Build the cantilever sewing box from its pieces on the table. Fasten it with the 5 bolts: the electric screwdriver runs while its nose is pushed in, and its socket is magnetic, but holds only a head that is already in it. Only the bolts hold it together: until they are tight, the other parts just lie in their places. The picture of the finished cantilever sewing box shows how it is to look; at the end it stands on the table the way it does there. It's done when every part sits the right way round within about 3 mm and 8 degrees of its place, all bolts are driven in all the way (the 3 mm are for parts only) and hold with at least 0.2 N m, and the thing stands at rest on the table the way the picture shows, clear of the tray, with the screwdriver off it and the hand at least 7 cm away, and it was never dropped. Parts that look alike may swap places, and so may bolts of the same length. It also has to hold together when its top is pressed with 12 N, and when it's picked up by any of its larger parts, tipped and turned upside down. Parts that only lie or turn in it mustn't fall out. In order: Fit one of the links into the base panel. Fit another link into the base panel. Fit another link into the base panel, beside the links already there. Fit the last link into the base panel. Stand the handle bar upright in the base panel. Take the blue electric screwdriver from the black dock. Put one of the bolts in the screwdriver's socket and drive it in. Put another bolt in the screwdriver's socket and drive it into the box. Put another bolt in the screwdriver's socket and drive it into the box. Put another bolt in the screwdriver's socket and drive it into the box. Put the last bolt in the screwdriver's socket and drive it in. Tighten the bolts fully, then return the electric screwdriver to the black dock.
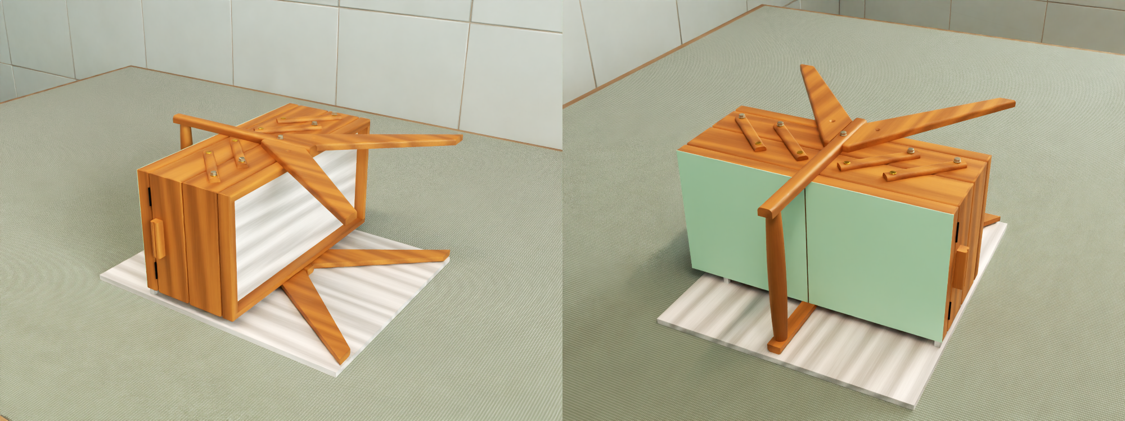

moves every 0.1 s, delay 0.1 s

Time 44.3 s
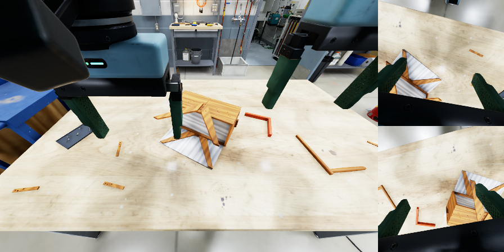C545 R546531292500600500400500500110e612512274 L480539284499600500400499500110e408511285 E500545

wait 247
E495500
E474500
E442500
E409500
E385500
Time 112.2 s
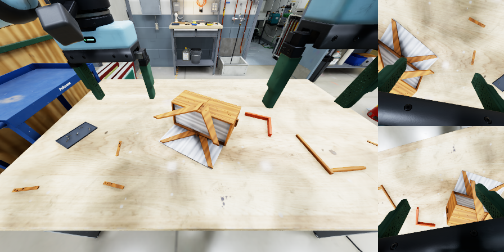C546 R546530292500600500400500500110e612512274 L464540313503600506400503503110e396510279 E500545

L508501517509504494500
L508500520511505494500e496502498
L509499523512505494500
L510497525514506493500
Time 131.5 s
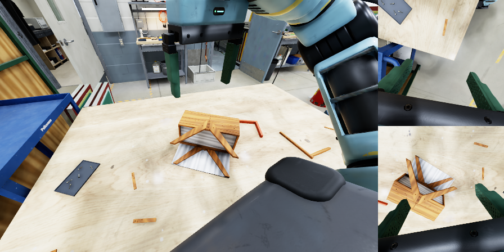C543 R506530311500600500413500450110e573512325 L378549249500600499534499406085e371526181 E470542

L513541502500499500460
L512545504500499500460
L512546505500499500473
L513546504e499510498
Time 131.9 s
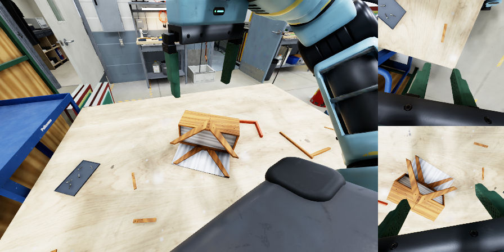C543 R506530311500600500413500450110e573512325 L384570251500600499536499407022e370534178 E470542

L513546503
L513545503
L512547504
L511548505500499499500
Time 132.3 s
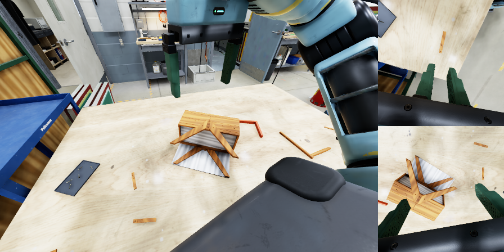C543 R506530311500600500413500450110e573512325 L389588252500600498536498407022e369538179 E470542

L510549504e499512507
L510549502501499500500
L510548500
L508547498
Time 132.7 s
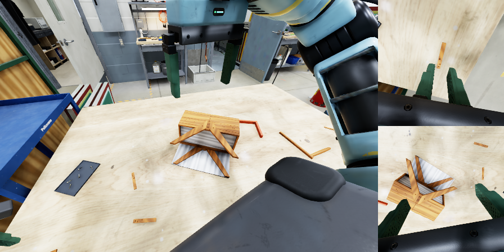C543 R506530311500600500413500450110e573512325 L393610254501600499537498407022e369544182 E470542

L504541499
L501533500
L500524501e500505506
L500517500
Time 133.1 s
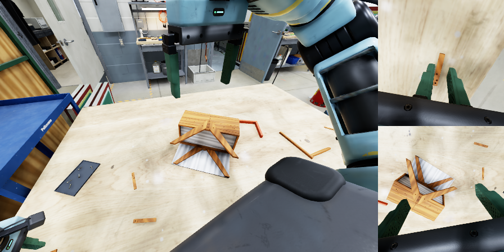C543 R506530311500600500413500450110e573512325 L395627253501600499537498407022e369550184 E470542

L500510500
hold
L500501500
hold
